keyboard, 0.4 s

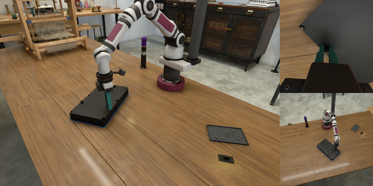R -138 483 680, 3 100 2, -45 0 89, 11. Camera 538, 1 52 86, 100 -1 0

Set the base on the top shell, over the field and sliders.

> a3 x11
